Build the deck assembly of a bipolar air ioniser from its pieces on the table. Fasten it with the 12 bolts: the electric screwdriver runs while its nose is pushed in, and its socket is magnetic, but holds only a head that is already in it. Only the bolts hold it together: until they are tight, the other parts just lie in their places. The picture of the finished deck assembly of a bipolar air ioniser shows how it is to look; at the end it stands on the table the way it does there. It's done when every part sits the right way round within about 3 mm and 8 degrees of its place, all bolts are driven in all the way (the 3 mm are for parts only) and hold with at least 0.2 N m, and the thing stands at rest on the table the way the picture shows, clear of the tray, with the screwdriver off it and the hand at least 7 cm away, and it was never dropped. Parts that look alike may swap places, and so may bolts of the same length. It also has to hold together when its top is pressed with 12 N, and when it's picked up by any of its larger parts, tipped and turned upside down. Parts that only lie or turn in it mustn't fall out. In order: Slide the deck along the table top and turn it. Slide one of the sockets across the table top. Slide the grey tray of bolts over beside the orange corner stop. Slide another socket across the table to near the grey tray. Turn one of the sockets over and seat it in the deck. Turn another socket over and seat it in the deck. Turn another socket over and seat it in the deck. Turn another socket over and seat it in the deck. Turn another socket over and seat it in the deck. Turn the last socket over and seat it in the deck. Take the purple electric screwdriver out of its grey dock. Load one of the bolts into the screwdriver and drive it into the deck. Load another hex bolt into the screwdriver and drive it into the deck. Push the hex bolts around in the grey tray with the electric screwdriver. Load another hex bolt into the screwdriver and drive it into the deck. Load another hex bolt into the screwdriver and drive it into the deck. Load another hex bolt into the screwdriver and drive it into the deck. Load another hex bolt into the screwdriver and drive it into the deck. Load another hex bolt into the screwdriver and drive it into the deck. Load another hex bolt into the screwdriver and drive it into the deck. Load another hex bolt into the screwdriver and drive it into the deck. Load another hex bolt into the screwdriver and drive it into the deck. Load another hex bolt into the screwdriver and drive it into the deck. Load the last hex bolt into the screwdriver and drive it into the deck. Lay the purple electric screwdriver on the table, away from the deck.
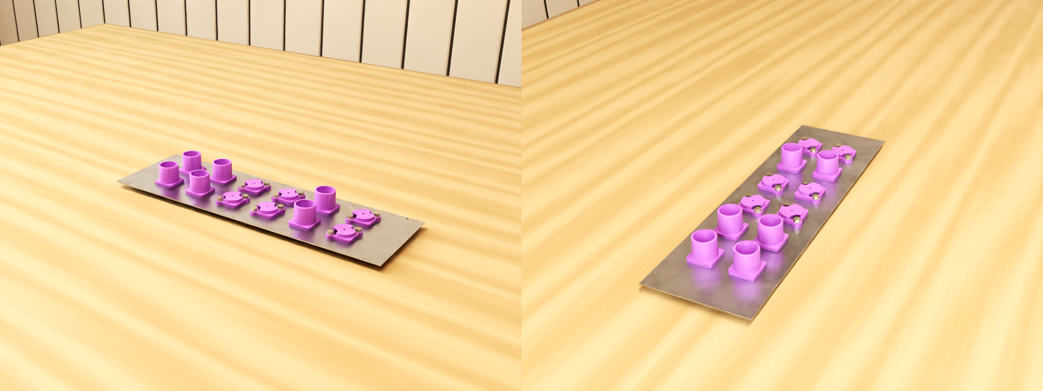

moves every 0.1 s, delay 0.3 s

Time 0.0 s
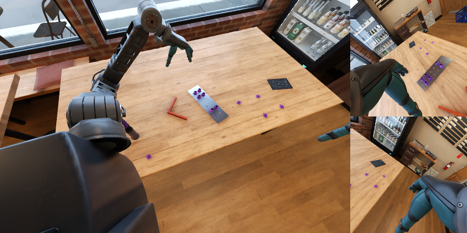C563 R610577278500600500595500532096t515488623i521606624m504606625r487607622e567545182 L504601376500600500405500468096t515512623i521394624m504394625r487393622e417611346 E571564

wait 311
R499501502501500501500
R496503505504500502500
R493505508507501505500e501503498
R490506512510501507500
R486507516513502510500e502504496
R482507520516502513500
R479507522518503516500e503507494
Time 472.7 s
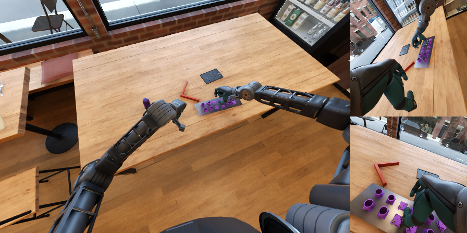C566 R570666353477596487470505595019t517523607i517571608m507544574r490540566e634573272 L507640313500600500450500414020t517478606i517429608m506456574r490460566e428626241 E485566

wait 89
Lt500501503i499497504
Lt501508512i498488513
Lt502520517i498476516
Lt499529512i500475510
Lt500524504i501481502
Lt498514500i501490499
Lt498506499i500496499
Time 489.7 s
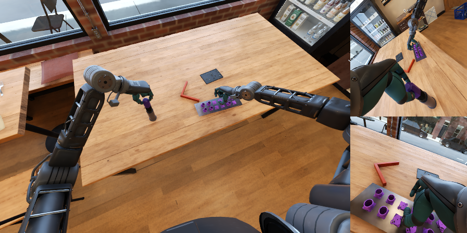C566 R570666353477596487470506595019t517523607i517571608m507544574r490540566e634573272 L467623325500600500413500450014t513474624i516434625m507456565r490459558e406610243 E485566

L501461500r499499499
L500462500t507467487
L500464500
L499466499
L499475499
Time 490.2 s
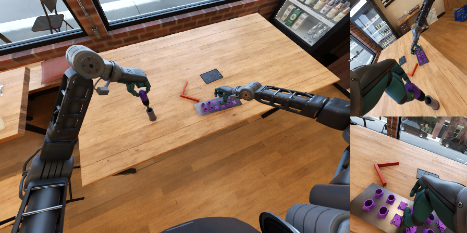C566 R570666353477596487470506595019t517523607i517571608m507544574r490540566e634573272 L467604325500600500413500450015t513474624i516434625m507455563r489457556e407601249 E485566

L500488500
L501497500
Lt506467487
hold
hold
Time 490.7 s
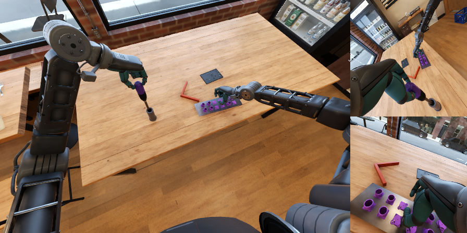C566 R570666353477596487470506595019t517523607i517571608m507544574r490540566e634573272 L467593325500600500413500450015t514474624i516434625m507455563r489457556e407596252 E485566

hold
hold
hold
hold
hold
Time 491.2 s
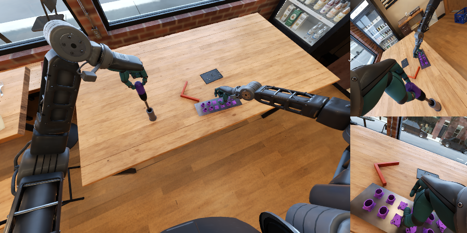C566 R570666353477596487470506595019t517523607i517571608m507544574r490540566e634573272 L467593325500600500413500450015t515474624i516434625m507455563r489457556e407596252 E485566

hold
Lt506467487
hold
hold
hold
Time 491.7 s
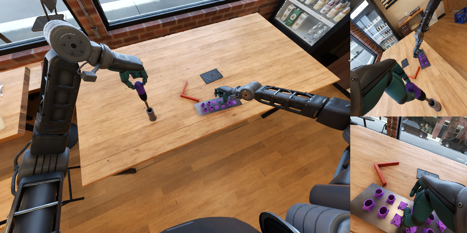C566 R570666353477596487470506595019t517523607i517571608m507544574r490540566e634573272 L467594325500600500413500450015t515475624i516434625m507455563r489457556e407596252 E485566

Lt504467487
hold
hold
hold
hold
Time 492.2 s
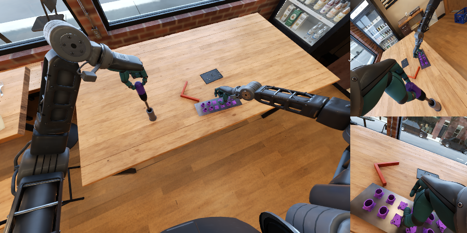C566 R570666353477596487470506595019t517523607i517571608m507544574r490540566e634573272 L467593325500600500413500450015t516475624i516434625m507455563r489457556e407596252 E485566

hold
hold
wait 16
Lt504467487
hold
hold
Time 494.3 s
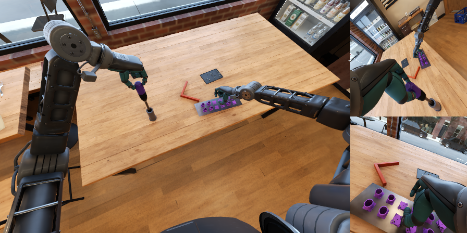C566 R570666353477596487470506595019t517523607i517571608m507544574r490540566e634573272 L467593325500600500413500450015t516475624i516434625m507455563r489457556e407596252 E485566

hold
hold
hold
hold
R500498501 L495499496
R500495501 L485499486
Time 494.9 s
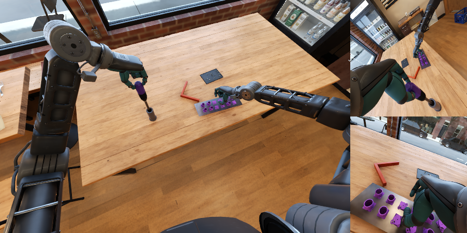C566 R570666353477596487470506595019t517523607i517571608m507544574r490540566e634573272 L467593325500600500413500450015t515474624i516434625m507455563r489457556e407596252 E485566

R500491500 L474500476
R500488499 L467501468
R500487499 L466500465
R500487500 L467499464
R500489501 L469498467t506467487
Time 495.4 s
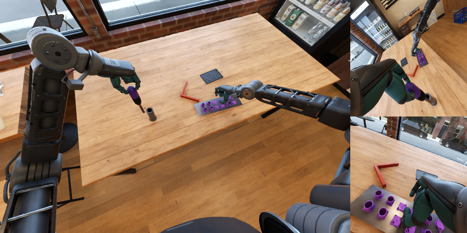C566 R570662353477596487470505595019t517523607i517571608m507544574r490540566e635572271 L457594316500600500413500450015t515474624i516434625m507455563r489457556e399599244 E485566

R500491501 L473499472
R500494500 L481499480
L491499490
R500499501
hold
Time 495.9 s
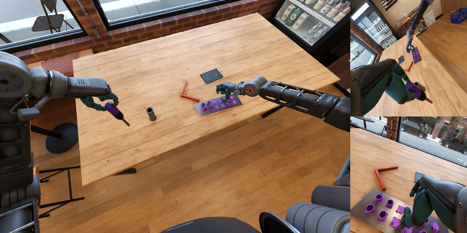C566 R570657353477596487470506595019t517523607i517571608m507544574r490540566e636571269 L442594300500600500413501450015t515474624i516434625m507455563r489457556e388602229 E485566

hold
hold
hold
B501500497
B504500491
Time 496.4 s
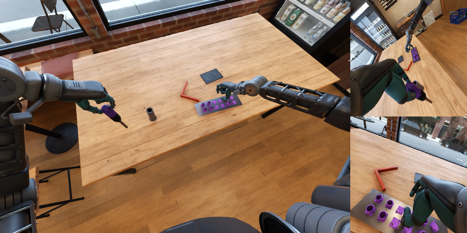C566 R570657354477596487470506595019t517523607i517571608m507544574r490540566e636571269 L442594299500600500413500450015t516474624i516434625m507455563r489457556e388602228 E485566

B507501484
B509502478
B512502471
B515502465
B519504459
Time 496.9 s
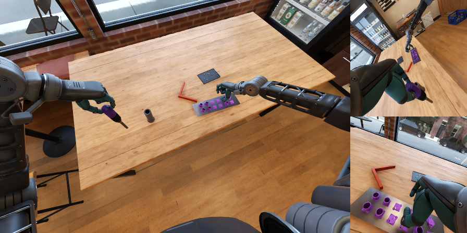C566 R569655357477596487471505596019t517523607i517571608m507544574r490540566e634569271 L440592304500600500413500452015t516474624i516434625m507455563r489457556e385600234 E485566

B522505454
B524506449
B527508444
Lt504467488 B530511439
R499500501 B533513434
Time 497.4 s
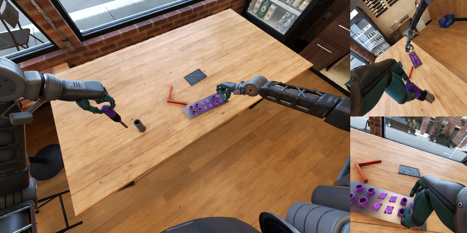C565 R575654356476596488474505596019t517523607i517571608m507544574r490540566e637568269 L444591308500600500411500455015t516474624i516434625m507455563r489457556e387599240 E485566

B535516430
Lt504467487 B536519427
B538522424
B539526421
B539530418
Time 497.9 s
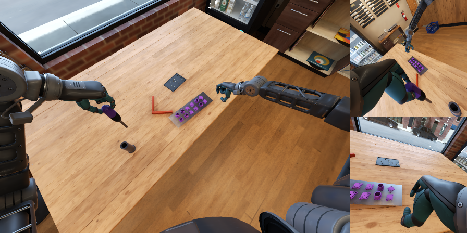C565 R575657354476596489476505597019t517523607i517571608m507544574r490540566e635571265 L444594308500600500410500456015t515474624i516435625m507455563r489457556e385602241 E485566

B539533417
B538537416
B536540415
Lt506467488 B533542415
B530543416
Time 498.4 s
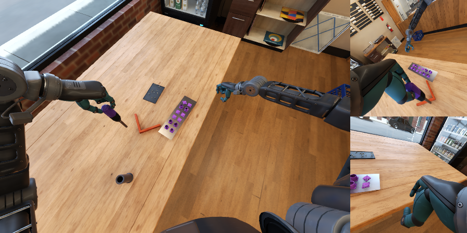C566 R574660353476596489476505597019t517523607i517571608m507544574r490540566e634574265 L442597307500600500410500456015t514474624i516435625m507455563r489457556e383605240 E485566

Lt506467487 B527544416
L500499500 B523545417
B519545419
B516544422
B513543425
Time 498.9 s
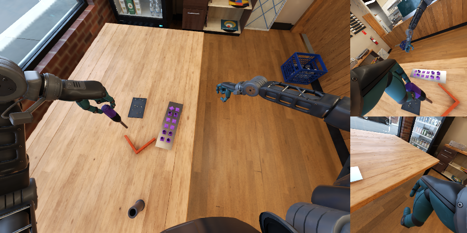C566 R570660352476596489477505597019t517523607i517571608m507544574r490540566e629574263 L438596307500600500410500457015t515474624i516435625m507455563r489457556e379604240 E485566

B509541428
B506538431
B505535435
B503532440
B500528445
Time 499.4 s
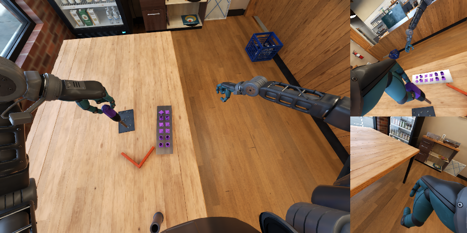C566 R569655351476596488475505597019t517523607i517571608m507544574r490540566e630569263 L438592303500600500410500456015t515474624i516435625m507455563r489457556e380600236 E485566

B499525450
B499521456
B498518462
B498515467
B498512473
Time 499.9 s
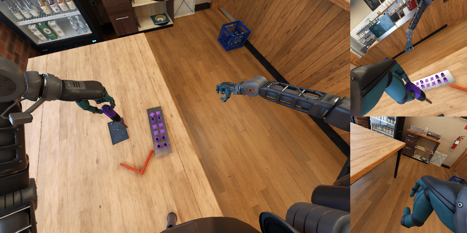C566 R573658350476596488474505596019t517523607i517571608m507544574r490540566e634572265 L441595302500600500411500455015t515474624i516435625m507455563r489457556e384603232 E485566

B498509480
B499506486
B499503493
hold
hold
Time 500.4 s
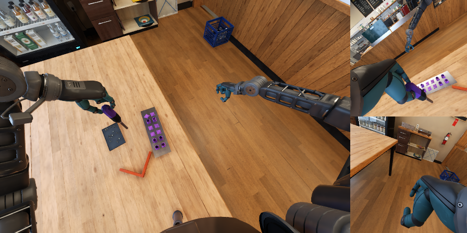C566 R565658351477596487471505596019t517523607i517571608m507544574r490540566e629572266 L436595299500600500412500452015t515474624i516435625m507455563r489457556e380603230 E485566

hold
hold
hold
hold
hold
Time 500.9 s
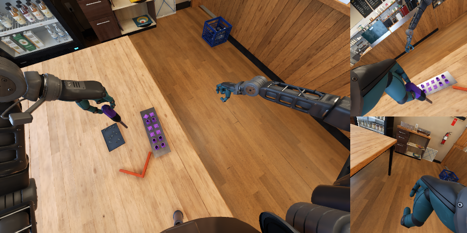C566 R564658352477596487470505595019t517523607i517571608m507544574r490540566e629572267 L435595299500600500413500451015t515474624i516435625m507455563r489457556e380603228 E485566

hold
hold
hold
E502500
E517500
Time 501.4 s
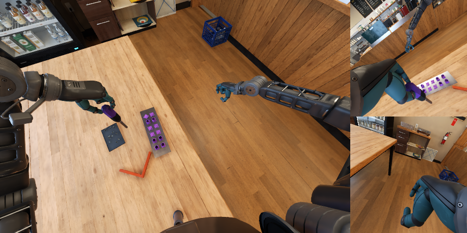C566 R564658352477596487470506595019t517523607i517571608m507544574r490540566e629572267 L435595299500600500413500451015t515474624i516435625m507455563r489457556e380603228 E485566

E543500
E570499
E580499
E567499
hold
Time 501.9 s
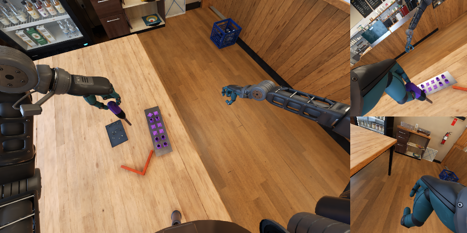C566 R572658347476596489477506597019t517523607i517571608m507544574r490540566e631572259 L439595302500600500410500457015t515474624i516435625m507455563r489457556e380603236 E494566

hold
hold
hold
hold
hold
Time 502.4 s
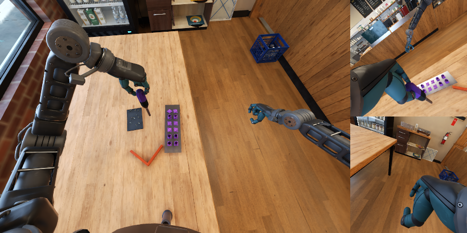C565 R607656322474596497507506600019t517523607i517571608m507544574r490540566e636570219 L467593319500600500401500486015t515474624i516435625m507455563r489457556e390601273 E507566

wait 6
Rt504502501i500501500m500500501
Rt525515503i502503499m499503509r500501504
Rt544533496i504506498m498513520r499505516
Rt544550483i505508498m498529531r497520531
Rt522557470i504506498m499530525r497531531
Rt504540476m500525514r498530520
Rt498520486m501515505
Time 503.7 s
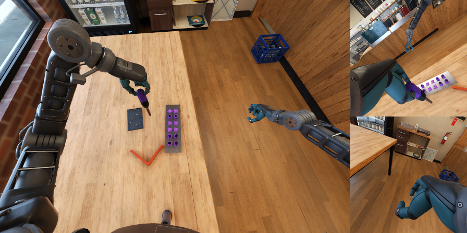C565 R607656321474596497508506600004t554545608i520576606m505552590r490543578e636570218 L467593319500600500401500487015t515474624i516435625m507455563r489457556e390601274 E507566

Rt495508495r500509503
Rt496503499m500503500
hold
hold
R491496501504497498500 L502500501
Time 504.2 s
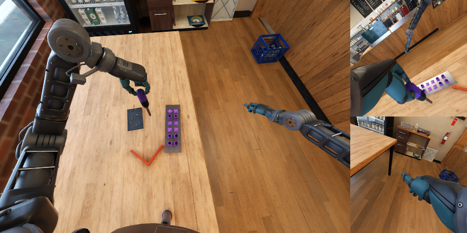C565 R607656321474596497508506600000t566595579i523580605m505584611r487578606e636570218 L467593319500600500401500487015t515474624i516435625m507455563r489457556e390601274 E507566

R478492503509492495500 L505502503500501500500
R469489504512490493500 L508504505
R467489504512489493500 L509504506500502500500
R467490504512489493500 L510505505
R468491504513489493500 L511506505500502500500
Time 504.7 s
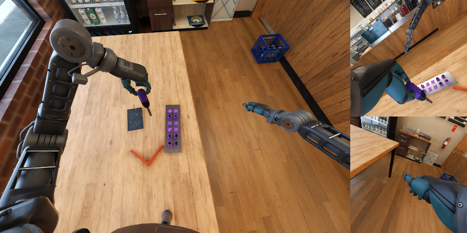C565 R601654322479598503500497600000t564595580i523580605m505584611r487578606e636570218 L469594320500600500401500488015t515474624i516435625m507455563r489457556e392601275 E507566

R469492502513489493500 L511506506
R469491502512489493500 L511505506501502500500
R469490503512490492500 L511506505
R469490503513490493500 L511506506500502500500
R468490503513489493500 L511506506
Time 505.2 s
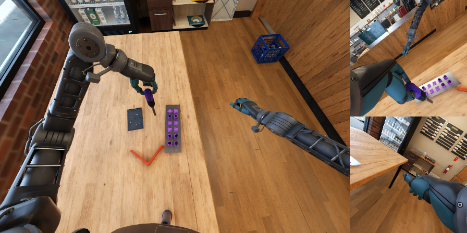C565 R584649325489597523478475594000t564595580i523580605m505584611r487578606e636573218 L475597323500600500400500491015t515474624i516435625m507455563r489457556e397602277 E507566

R469490503513489493500e497507509 L511505505500502500500
R469490503513489493500 L510505506
R469490503512489492500 L510505506500502500500
R468491502512489492500 L511505506
R469492502513489493500 L511505507501502500500
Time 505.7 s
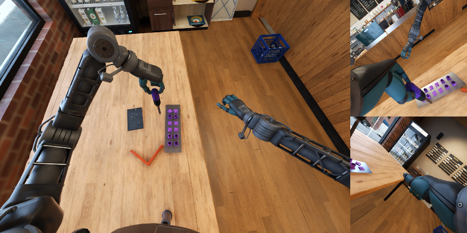C565 R567643327496590544456459580000t564595580i523580605m505584611r487578606e635578222 L481601325500600500400500495015t515474624i516435625m507455563r489457556e402603280 E507566

R470492501513489493500 L511505507501502500500t504468488
R471492499512490493500 L511506506500502500500
R471493498512490493500 L510506506500502500500
R471496497512489493500 L510506507
R471496497513489493500 L511506506500502499500
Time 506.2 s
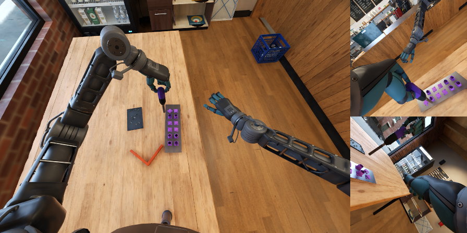C565 R550636329497578563435451558000t564595580i523580605m505584611r487578606e632582227 L487603329500600500400500498015t515474624i516435625m507455563r489457556e407602282 E507566

R472497497513489493500 L511506506
R473498495512489493500 L511506506500502500500
R475498494512489493500 L509507506t505468488
R475500492512489493500e492511504 L508507505501501500500
R475501491513490493500 L507507504501501500500
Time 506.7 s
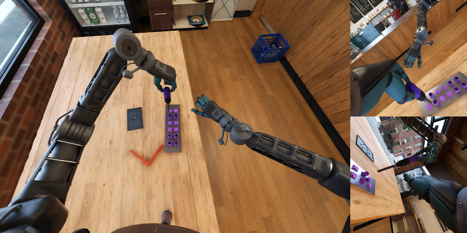C565 R535633327492562578419450531000t564595580i523580605m505584611r487578606e628590231 L492607332501600500400501501015t515474624i516435625m507455563r489457556e412603284 E507566

R475501490513489493500 L506508503500501500500
R475502489512489493500 L505510502
R475501488512489493500 L504508501
R474500489512489493500 L502507501
R474501489512490493500e491511506 L501507500500501500500
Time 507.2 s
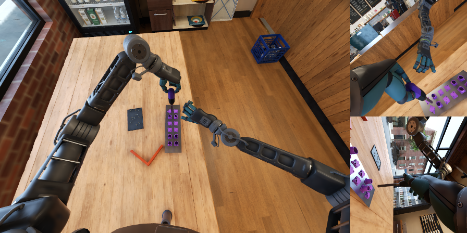C565 R521634323482544588409458503000t564595580i523580605m505584611r487578606e624599233 L496613334500600500400500503015t515474624i516435625m507455563r489457556e415604284 E507566

R475501490513490493500 L500507500
R475501491513489493500 L500507500
R474502493512489493500 L499508501
R476505503512490493500 L499508501
R480507515512490493500 L499507501
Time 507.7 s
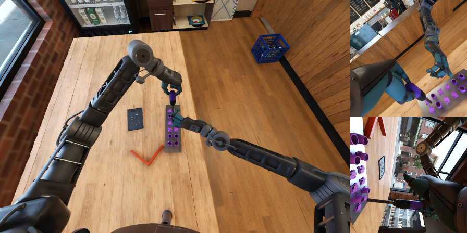C565 R506634317469526592407474476000t564595580i523580605m505584611r487578606e618606234 L497617335500600500400500504015t515474624i516435625m507455563r489457556e415606283 E507566

R485507523510491494500 L501505502
R490509524507493495500 L501504501
R495507517504496497500 L500503500
R499503507
hold
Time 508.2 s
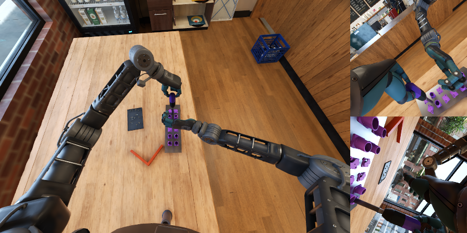C565 R495637323455512589410492456000t564595580i523580605m505584611r487578606e610597252 L497621335500600500400500505015t515474624i516435625m507455563r489457556e414608282 E507566

hold
hold
hold
hold
hold
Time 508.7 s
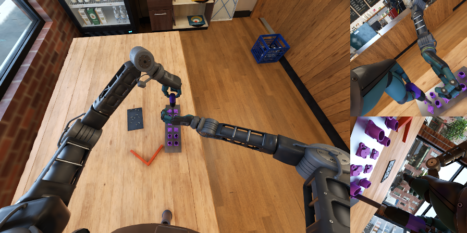C565 R494638326454510588411494454000t564595580i523580605m505584611r487578606e609595254 L497622335500600500400500504015t515474624i516435625m507455563r489457556e414608282 E507566

hold
hold
hold
hold
hold
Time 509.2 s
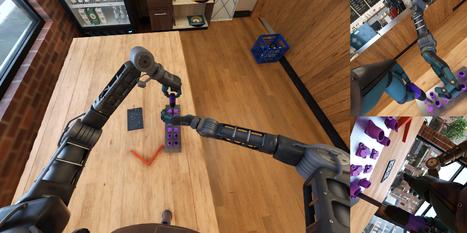C565 R494638326454510588411494454000t564595580i523580605m505584611r487578606e609595254 L497622335500600500400500504015t515474624i516435625m507455563r489457556e414608282 E507566

hold
hold
hold
hold
hold
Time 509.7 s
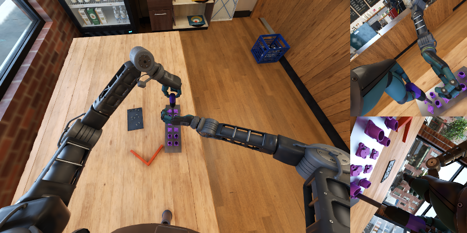C565 R494638326454510588411494454000t564595580i523580605m505584611r487578606e609595254 L497622335500600500400500504015t515474624i516435625m507455563r489457556e414608282 E507566

hold
hold
hold
R500500502
R499501512
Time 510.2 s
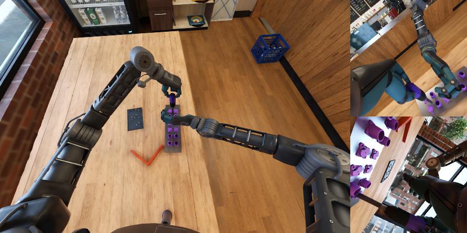C565 R494638326454510588411494454000t564595580i523580605m505584611r487578606e609595254 L497622335500600500400500504015t515474624i516435625m507455563r489457556e414608282 E507566

R499502522500500501500
R499502528
R500503528500500501500
R501502525
R503502522
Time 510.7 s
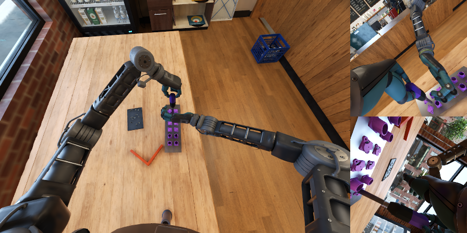C565 R494639334453510588411494454000t564595580i523580605m505584611r487578606e605592259 L497622335500600500400500504015t515474624i516435625m507455563r489457556e414608282 E507566

R504502518500500500500
R505502515
R504502511
R503501508
hold
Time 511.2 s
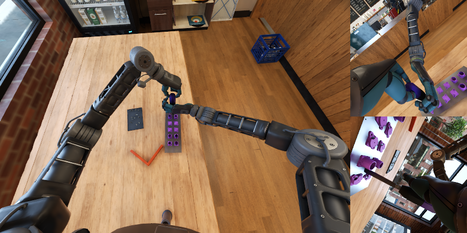C565 R495640344453509588412493454000t564595580i523580605m505584611r487578606e599589265 L497622335500600500400500504015t515474624i516435625m507455563r489457556e414608282 E507566

R501500502
hold
hold
R500500500
Ri500487493m500486492r501487492
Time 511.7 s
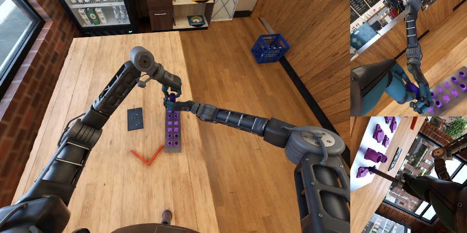C565 R496640347453510588412493454000t564595580i523580605m505584611r487578606e598588266 L497622335500600500400500504015t515474624i516435625m507455563r489457556e414608282 E507566

hold
Ri500488492m500486492r500487492
Ri500501501m500488490r499502502
Rm500490490
Rm500492489
Ri500497498m500498498r501497498
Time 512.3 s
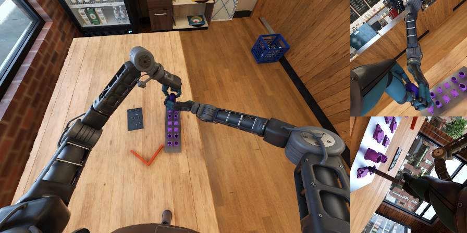C565 R496640347453510588412493454000t564595580i523568598m505568601r487564597e598588266 L497622335500600500400500504014t514474624i516435625m507455563r489457556e414608282 E507566

Rm501498498
Ri500495497m501497497r500495497 Lt507468488
Ri500495496r500495496
Ri499495496m500497495r500495496 L500500500t504480494i502520493
Ri499495496m499497495r500495496 Lt501497499i500504499
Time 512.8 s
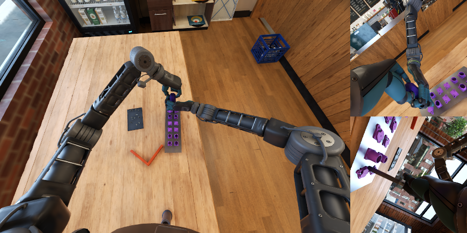C565 R496640347453510588411493454000t565595579i523567598m505560595r488565599e598588266 L497622335500600500400500505014t514474624i516435625m507455563r489457556e414608282 E507566

Lt501502500i501498500
Rm500497496r500497497 Lt501504500i501497500
Ri500497497m501498496r501497497 Lt501508500i500496500m500501502r500501502
Ri500497497m501498496 L499500501t501505500i499496499m500501505r500501505
Ri500497497m500498496r500498497 Lt501502500m500502507r501503506
